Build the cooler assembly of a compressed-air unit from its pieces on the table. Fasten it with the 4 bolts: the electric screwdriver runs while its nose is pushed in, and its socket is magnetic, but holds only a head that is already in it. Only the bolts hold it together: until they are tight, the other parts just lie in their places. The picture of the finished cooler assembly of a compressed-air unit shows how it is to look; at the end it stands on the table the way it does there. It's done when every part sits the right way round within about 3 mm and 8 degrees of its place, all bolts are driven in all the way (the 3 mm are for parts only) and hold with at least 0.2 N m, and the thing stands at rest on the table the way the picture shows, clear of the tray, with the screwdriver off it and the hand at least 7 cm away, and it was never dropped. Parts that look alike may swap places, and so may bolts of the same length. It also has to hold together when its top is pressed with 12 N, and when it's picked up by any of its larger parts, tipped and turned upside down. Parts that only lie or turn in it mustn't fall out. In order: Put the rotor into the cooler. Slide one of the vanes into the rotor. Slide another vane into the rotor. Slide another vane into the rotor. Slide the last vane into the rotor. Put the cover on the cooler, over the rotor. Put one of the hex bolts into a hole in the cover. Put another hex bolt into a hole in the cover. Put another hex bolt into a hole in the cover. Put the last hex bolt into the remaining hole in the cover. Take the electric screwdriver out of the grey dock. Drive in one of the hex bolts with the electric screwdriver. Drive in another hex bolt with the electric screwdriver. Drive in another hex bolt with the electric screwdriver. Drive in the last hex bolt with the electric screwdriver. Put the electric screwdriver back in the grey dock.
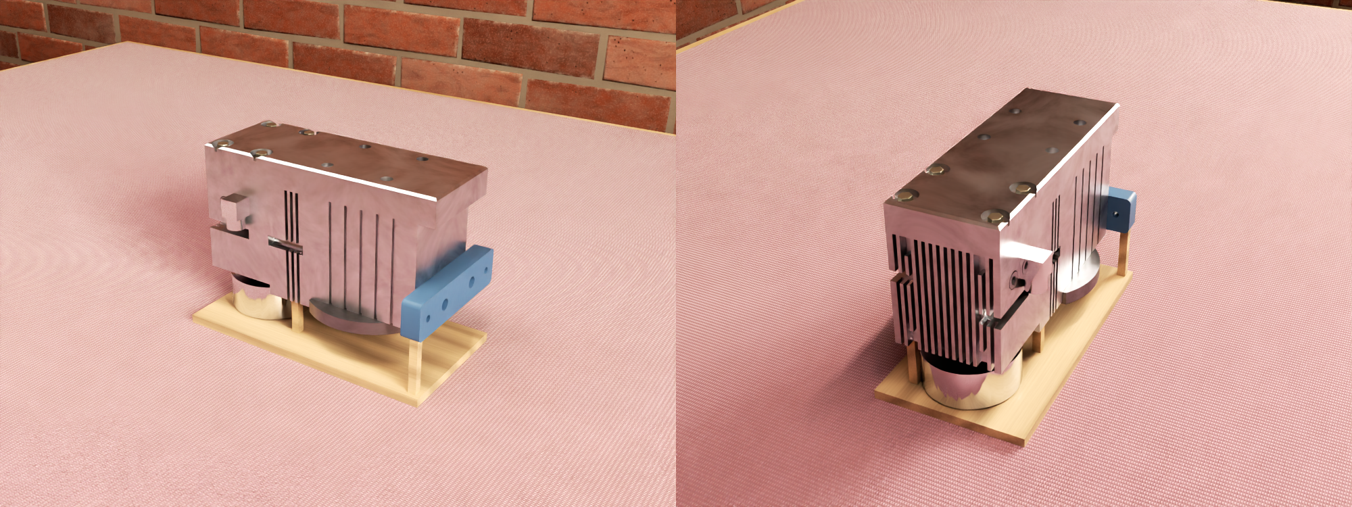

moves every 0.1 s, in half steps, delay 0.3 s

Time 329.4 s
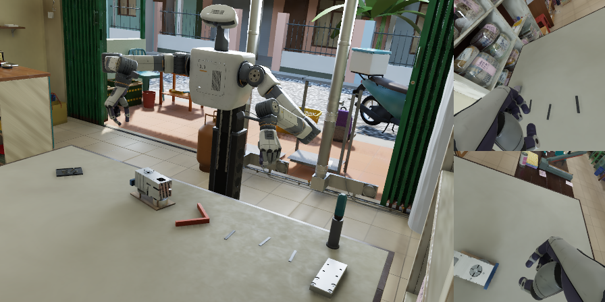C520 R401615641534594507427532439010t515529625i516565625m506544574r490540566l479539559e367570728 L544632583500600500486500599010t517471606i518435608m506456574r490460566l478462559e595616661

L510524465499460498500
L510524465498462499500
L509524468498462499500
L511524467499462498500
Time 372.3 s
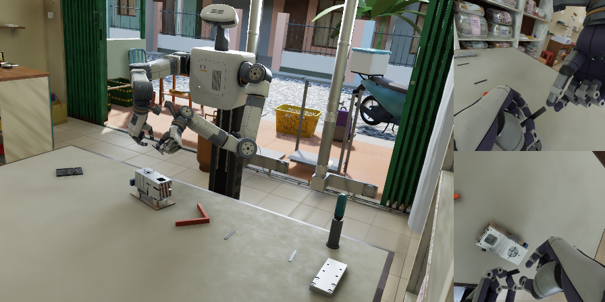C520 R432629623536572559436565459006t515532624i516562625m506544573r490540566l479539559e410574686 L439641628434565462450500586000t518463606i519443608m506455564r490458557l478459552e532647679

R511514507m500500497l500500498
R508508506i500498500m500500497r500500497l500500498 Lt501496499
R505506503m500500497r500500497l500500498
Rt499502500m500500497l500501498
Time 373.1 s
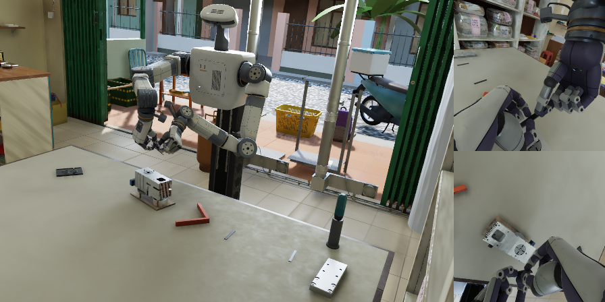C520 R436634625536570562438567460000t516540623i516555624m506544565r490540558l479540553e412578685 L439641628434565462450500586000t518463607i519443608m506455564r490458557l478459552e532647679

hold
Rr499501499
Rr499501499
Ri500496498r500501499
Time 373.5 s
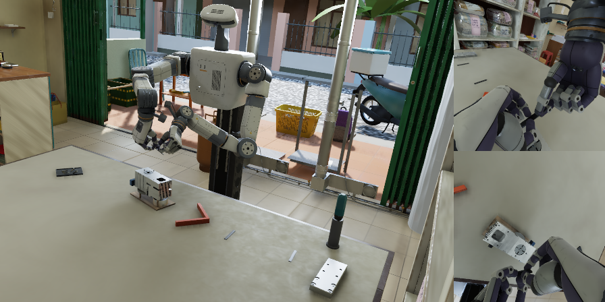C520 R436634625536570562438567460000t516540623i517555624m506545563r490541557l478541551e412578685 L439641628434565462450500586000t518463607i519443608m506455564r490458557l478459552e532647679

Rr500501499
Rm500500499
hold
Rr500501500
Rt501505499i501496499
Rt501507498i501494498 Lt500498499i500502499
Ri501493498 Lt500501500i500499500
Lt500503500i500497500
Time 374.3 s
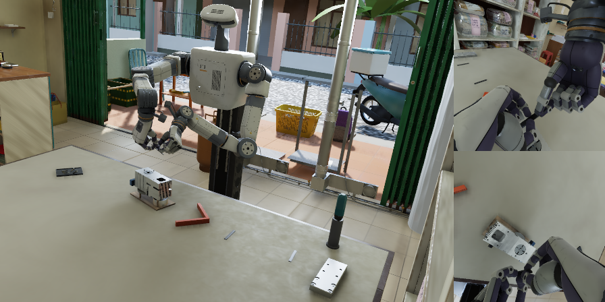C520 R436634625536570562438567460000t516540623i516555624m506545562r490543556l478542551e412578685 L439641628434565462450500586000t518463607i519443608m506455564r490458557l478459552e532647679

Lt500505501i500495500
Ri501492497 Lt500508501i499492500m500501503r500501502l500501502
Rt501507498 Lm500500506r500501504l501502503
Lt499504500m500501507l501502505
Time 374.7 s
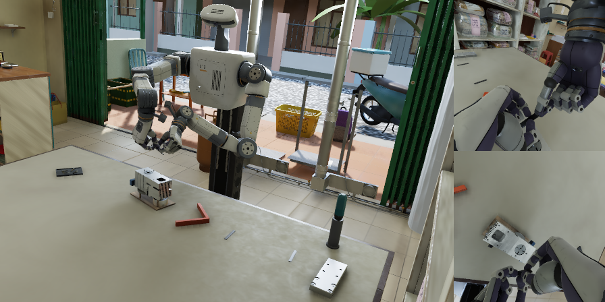C520 R436634625536570562438567460000t516541623i516554624m506545562r490543556l478542551e412578685 L439641628434565462450500586001t518465607i519441608m506455564r490458557l478459552e532647679

Lt499501499m500500506r500503504
L505498503m500500504r500502504l500500503
L510492505l500500503
L518482511r500500502l500500502
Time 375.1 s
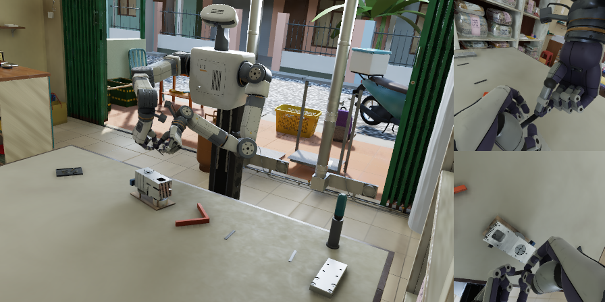C520 R436634625536570562438567460000t516541623i516554624m506545562r490543556l478542551e412578685 L439641628434565462450500586011t518472608i518435608m506456570r490459560l479461555e532647679

L529472518m500500501
L539464524r500499501l500500501e518502499
Re496492501 L541460525r500499501
L531470520r500499501e512500498
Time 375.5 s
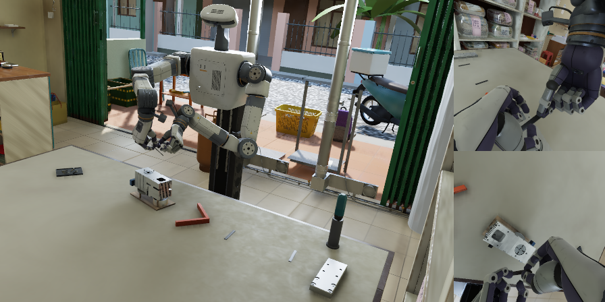C520 R436634625536570562438567460000t516541623i516554624m506545562r490543556l478542551e412578685 L442638629434565462450500586011t517472607i518434608m506456573r490461564l479461559e534648679

L515486508
hold
hold
hold
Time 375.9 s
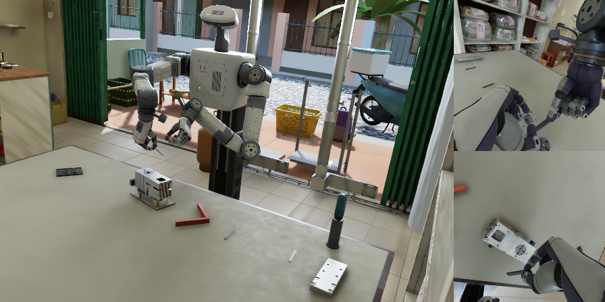C520 R436634625536570562438567460000t516541623i516554624m506545562r490543556l478542551e412576685 L449631634434565462450500586011t517472607i518434608m506456574r490460566l479461560e537648679

hold
hold
hold
hold
hold
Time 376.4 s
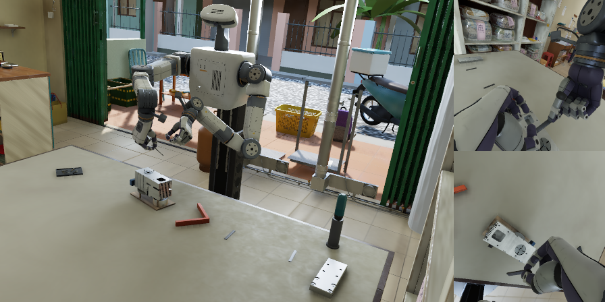C520 R436634625536570562438567460000t516541623i516554624m506545562r490543556l478542551e412576685 L449631634434565462450500586011t517472607i518434608m506456574r490460566l479461560e537648679

hold
hold
hold
hold
Rt502507497
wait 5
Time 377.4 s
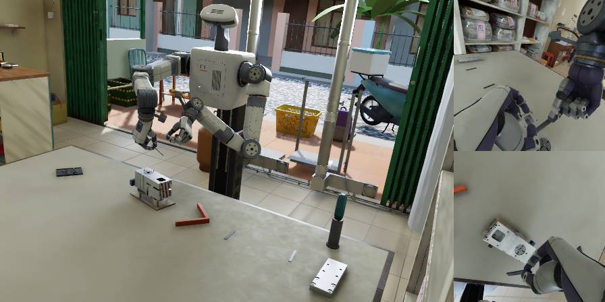C520 R436634625536570562438567460000t516541623i516554624m506545562r490543556l478542551e412576685 L449631634434565462450500586011t517472607i518434608m506456574r490460566l479461560e537648679

hold
Rt501507498
hold
hold
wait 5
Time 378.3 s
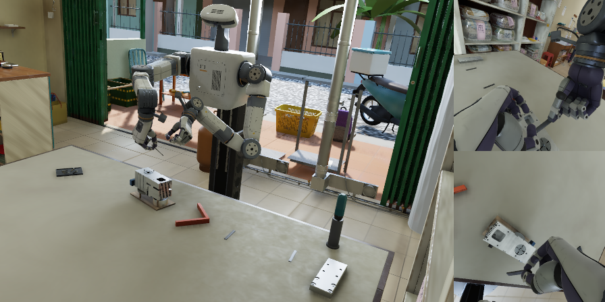C520 R436634625536570562438567460000t516541623i516554624m506545562r490543556l478542551e412576685 L449631634434565462450500586011t517472607i518434608m506456574r490460566l479461560e537648679

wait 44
L505492503
L510482505
L520472504499504498500
R499500502498500499500 L528468502499508496500
R498500501495494497500 L537472491498514492500
R496502499494490495500 L542480479496520487500e550484464
R495504497489482493500 L543492468495526483500
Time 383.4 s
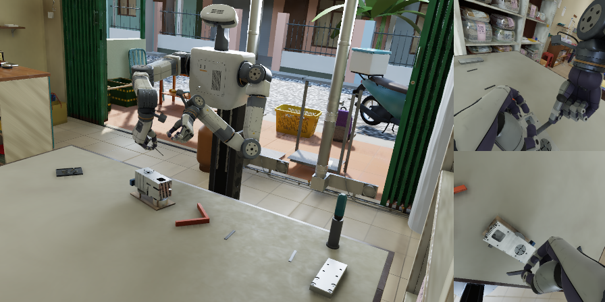C520 R436634625536570562438567459000t516541623i516554624m506545562r490543556l478542551e412576685 L452627635434565463451501587011t517472607i518434608m506456574r490460566l479461560e538647678

R493506496486478490500 L540500460495530483500
R493506496483474486500 L539506457496532480500
R491506497481472487500 L538508455494532481500e587460457
R491508497481470487500 L540508454494532481500
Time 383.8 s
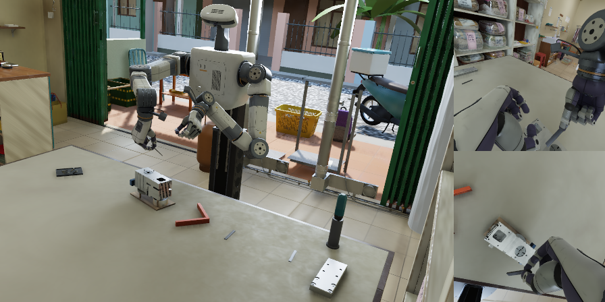C520 R435635625533573561445567450000t516541623i516554624m506545562r490543556l478542551e407577688 L460624630435570471466507594011t517472607i518434608m506456574r490460566l479461560e551644670

R490510495481470487500 L545510455494532479500
R493508496481470487500 L543508455494534479500
R493506496481470487500 L543508457494534481500
R493506498481470485500 L541506458494532481500
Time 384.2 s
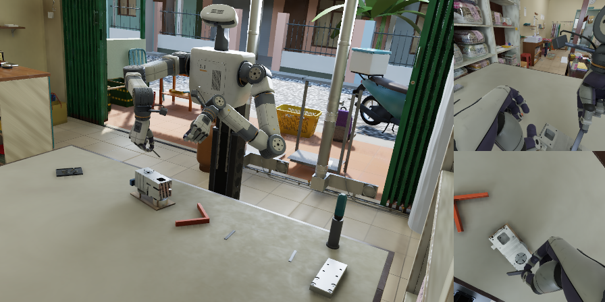C520 R433637624528577558461564434000t516541623i516554624m506545562r490543556l478542551e402578691 L467626623440577481486513598011t517472607i518434608m506456574r490460566l479461560e564637664

R493506498481472485500 L541508458494532481500
R491508497481472487500 L540508454494534481500
R490508495481470487500 L540508454494534481500
R491510497481470487500 L538508455494532481500e544432480
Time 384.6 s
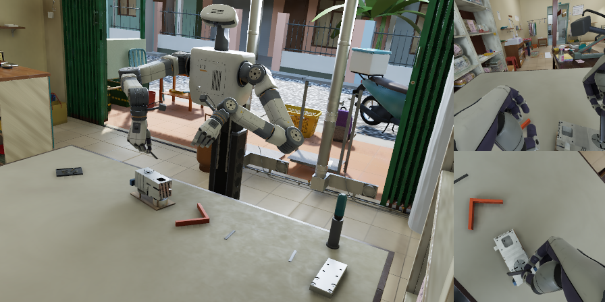C520 R431639623523582552486556418000t516541623i516554624m506545562r490543556l478542551e394582696 L478628613450586492515518597011t517472607i518434608m506456574r490460566l479461560e583622657

R491508497481470485500 L537510457494532481500
R491508499481470485500 L538508459494532481500
R491508497481472487500 L540508459494532481500
R491506499481472487500 L540508459494532481500
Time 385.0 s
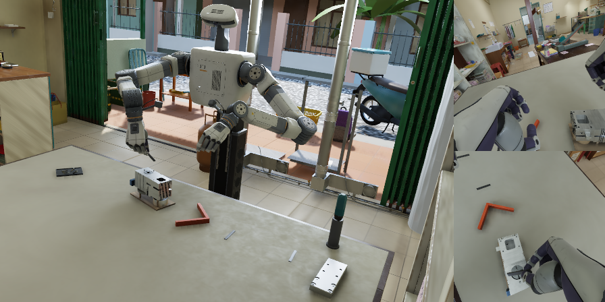C520 R429640622521586546506546412000t516541623i516554624m506545562r490543556l478542551e391585699 L485630605460591498538518591011t517472607i518434608m506456574r490460566l479461560e591612654

R491508497481470487500 L539508457494532481500
R489508497481470487500 L539508457494534479500
R491508497481470487500 L539508457494534479500
R489508497481470487500 L539510457494532481500
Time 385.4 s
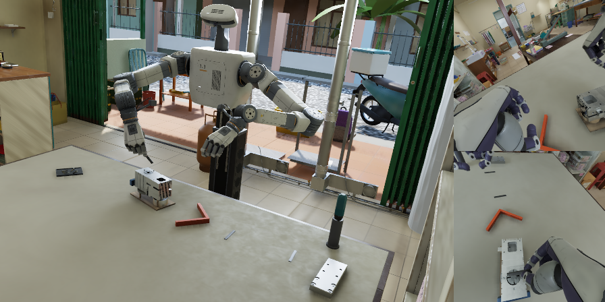C520 R428642621520590539529533410000t516541623i516554624m506545562r490543556l478542551e389590703 L494632597473596502560515579011t517472607i518434608m506456574r490460566l479461560e596602651

R489510497481470485500 L540510459494532481500
R491510497481470485500 L536508462494530481500
R491510497481472487500 L532506467495526485500
R491510499484474488500 L522504476496520489500
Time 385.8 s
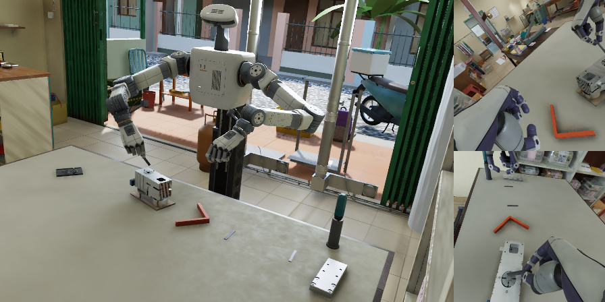C520 R426643620521593531550517415000t516541623i516554624m506545562r490543556l478542551e389594705 L503634588487599503578508562011t517472607i518434608m506456574r490460566l479461560e594598648

R491512499486478490500 L516502483497514490500
R493514498489482493500 L508502491
R498516499494488495500 L503500497
R499514498498494499500
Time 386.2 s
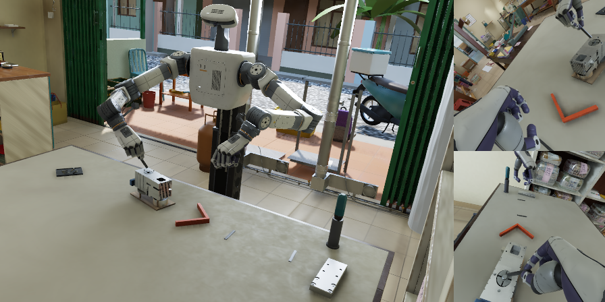C520 R423646619525594523569499428000t516541623i516554624m506545562r490543556l478542551e392599704 L510635580499600501589500545011t517472607i518434608m506456574r490460566l479461560e591598645

R500510500
R500506500
L500500500
hold
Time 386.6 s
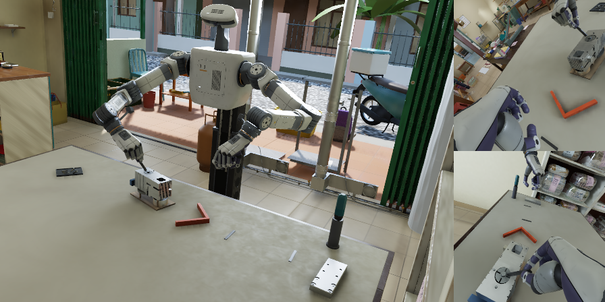C520 R423649618526594521574494433000t516541623i516554624m506545562r490543556l478542551e394600703 L511636580501600501590499543011t517472607i518434608m506456574r490460566l479461560e590598645

hold
hold
hold
hold
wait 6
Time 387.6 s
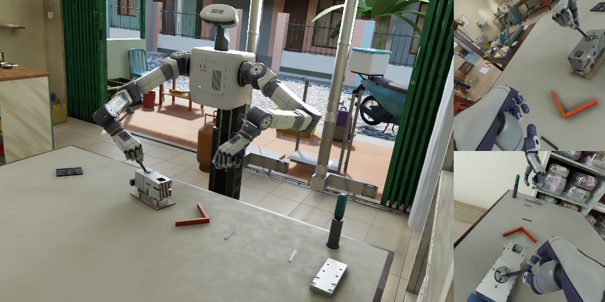C520 R423649618526594521574495433000t516541623i516554624m506545562r490543556l478542551e394600703 L511636580501600501590499544011t517472607i518434608m506456574r490460566l479461560e590598645

hold
hold
hold
hold
hold
hold
hold
hold
hold
hold
hold
hold
hold
Ri501492497
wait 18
Rt502507498
hold
hold
hold
hold
hold
hold
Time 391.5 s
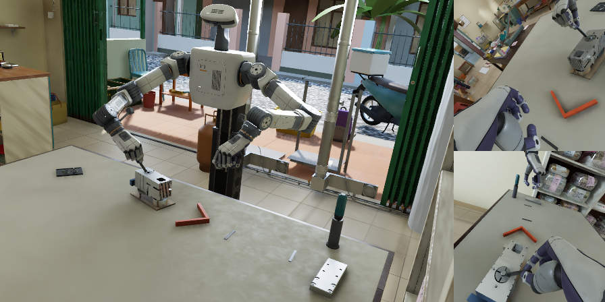C520 R423649618526594521574495433000t517541624i516554624m506545562r490543556l478542551e394600703 L511636580501600501590499544011t517472607i518434608m506456574r490460566l479461560e590598645

hold
hold
hold
hold
hold
hold
hold
Rt501507497
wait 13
R500502500
hold
R502504499
R502506499
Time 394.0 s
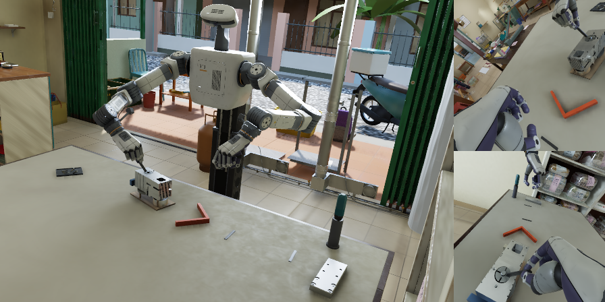C520 R423649618526594521574495433000t516541623i517554624m506545562r490543556l478542551e394600703 L511636580501600501590499544011t517472607i518434608m506456574r490460566l479461560e590598645

R500506500t501507498
R498506501
R498504501
R500504500
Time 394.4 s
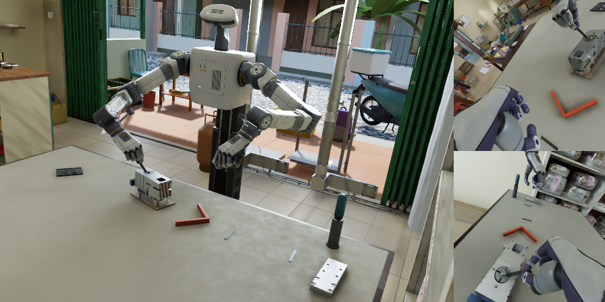C520 R423650618526594521574495433000t516541623i517554624m506545562r490543556l478542551e394600702 L511636580501600501590499544011t517472607i518434608m506456574r490460566l479461560e590598645

hold
R500502500
hold
hold
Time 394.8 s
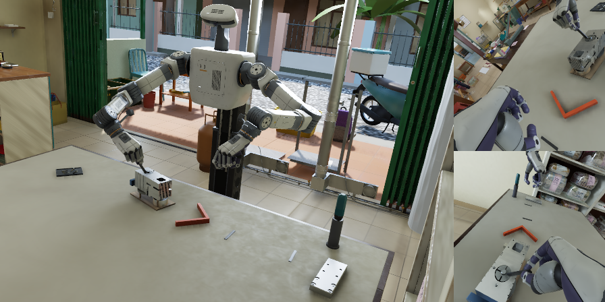C520 R423651618526594521574494433000t516540623i517554624m506545562r490543556l478542551e395600702 L511636580501600501590499544011t517472607i518434608m506456574r490460566l479461560e590598645

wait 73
R501498504495502504500
R504496507490504509500
R507494510486502515500e462502535
R510494512484500515500
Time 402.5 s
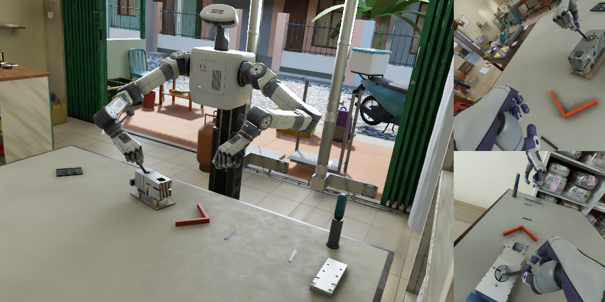C520 R423651618526594521574495433000t516540623i517554624m506545562r490543556l478542551e395600702 L511636580501600501590499544011t517472607i518434608m506456574r490460566l479461560e590598645

R510494512482500518500
R510496514480500517500
R512496513480500517500
R510498512482500516500
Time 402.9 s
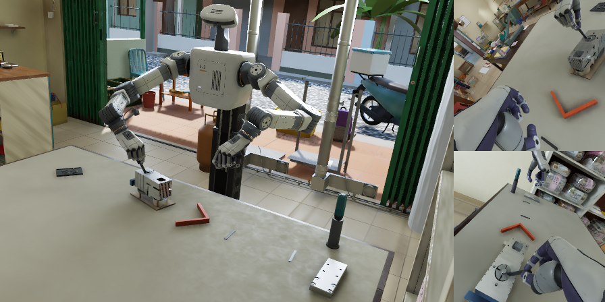C520 R424650620516598511574495433000t516540623i517554624m506545562r490543556l478542551e387601710 L511636580501600501590499544011t517472607i518434608m506456574r490460566l479461560e590598645

R511496509484500515500
R511500509483500514500
R512502511483500514500
R510502512485500513500
